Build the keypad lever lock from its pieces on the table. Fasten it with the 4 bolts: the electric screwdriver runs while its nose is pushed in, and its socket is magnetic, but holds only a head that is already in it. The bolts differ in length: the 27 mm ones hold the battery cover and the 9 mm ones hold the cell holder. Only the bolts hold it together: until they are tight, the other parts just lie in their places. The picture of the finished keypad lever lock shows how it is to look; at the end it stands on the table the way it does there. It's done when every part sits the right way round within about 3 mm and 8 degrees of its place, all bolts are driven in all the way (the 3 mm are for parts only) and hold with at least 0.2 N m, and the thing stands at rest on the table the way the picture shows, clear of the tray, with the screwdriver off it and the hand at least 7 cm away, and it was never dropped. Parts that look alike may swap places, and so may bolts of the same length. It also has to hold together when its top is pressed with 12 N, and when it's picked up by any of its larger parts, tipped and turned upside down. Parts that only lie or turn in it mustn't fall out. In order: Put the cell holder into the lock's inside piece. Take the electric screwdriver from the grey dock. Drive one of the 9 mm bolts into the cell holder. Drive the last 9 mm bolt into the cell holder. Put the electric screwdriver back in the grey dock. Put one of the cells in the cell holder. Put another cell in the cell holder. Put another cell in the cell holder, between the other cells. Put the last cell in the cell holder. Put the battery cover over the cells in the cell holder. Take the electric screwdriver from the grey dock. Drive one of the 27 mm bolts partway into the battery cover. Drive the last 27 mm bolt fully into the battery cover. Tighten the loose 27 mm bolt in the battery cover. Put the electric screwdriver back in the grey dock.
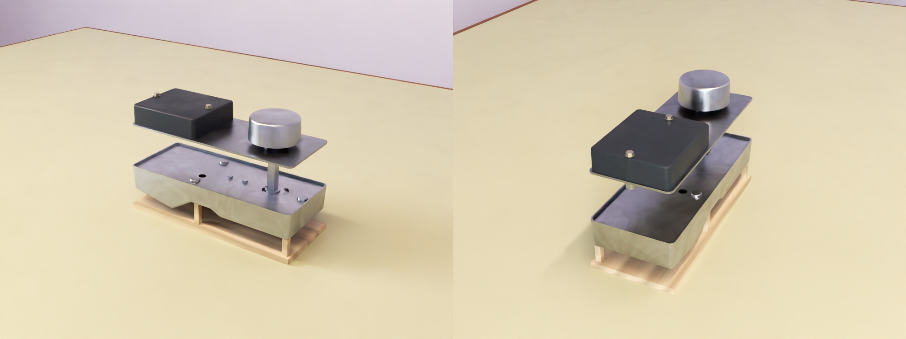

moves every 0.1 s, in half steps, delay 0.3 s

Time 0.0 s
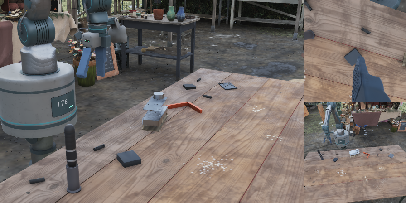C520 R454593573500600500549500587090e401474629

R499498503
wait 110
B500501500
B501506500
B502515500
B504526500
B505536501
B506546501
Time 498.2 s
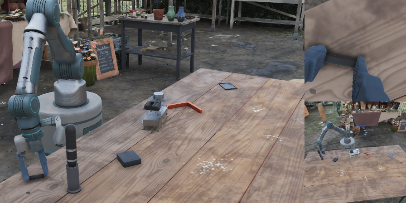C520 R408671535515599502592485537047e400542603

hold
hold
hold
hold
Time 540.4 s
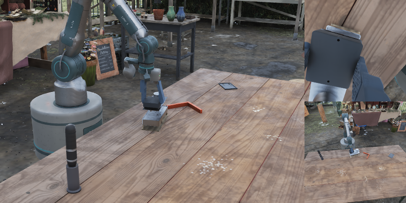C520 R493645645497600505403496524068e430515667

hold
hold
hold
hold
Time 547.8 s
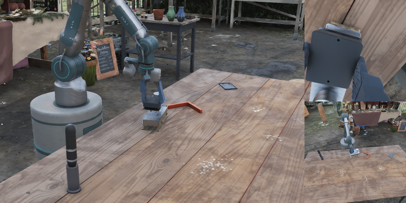C520 R493645646496600509403494524068e430515666

R498500501496498501500
R498502501496498501500
R498504501496498501500
R498506501496500501500
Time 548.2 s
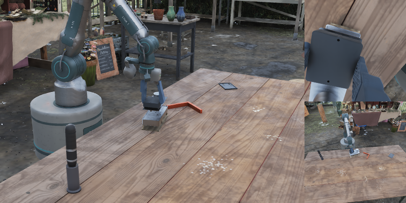C520 R493645646495600505403494524068e431515667

R498504501496500501500
R498502501
R498502501
R498504501
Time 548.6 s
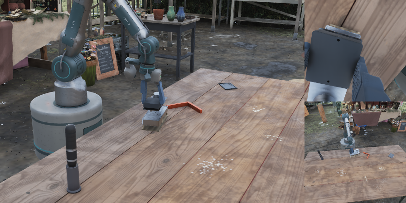C520 R493646646494600502403494524068e432516667

hold
R499502502
hold
R499502502
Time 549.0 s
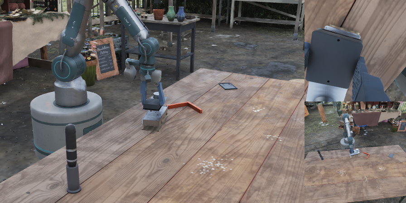C520 R493647646494600502403494524068e432516667

hold
R499502502
hold
R499502502
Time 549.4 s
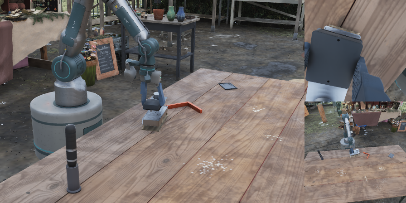C520 R493648646494600501403494525068e433516667

hold
R498502501
hold
R498504501
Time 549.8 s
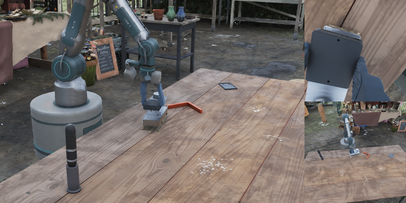C520 R493648646495600502403494525068e433516667

hold
R498498501500500500500
hold
hold
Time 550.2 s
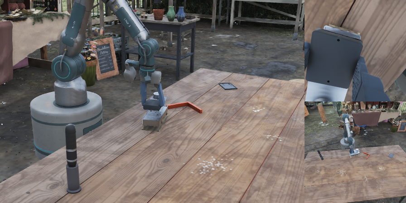C520 R493648646495600503403494524068e433516666

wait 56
R498498501500500500514
R498498501500500500505
hold
hold
hold
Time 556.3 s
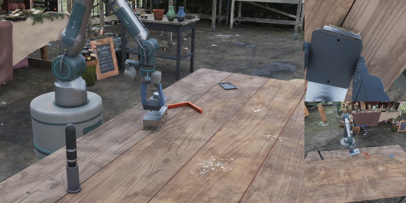C520 R493648646494600502403494524070e433516666

hold
hold
hold
R498496501500500500505
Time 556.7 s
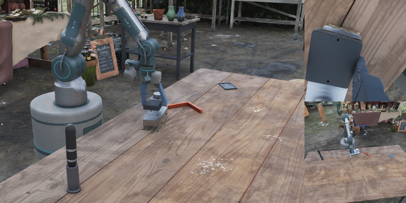C520 R493648646494600502403494524074e433516666

R496492501
R496484499
R496472499
R499460498
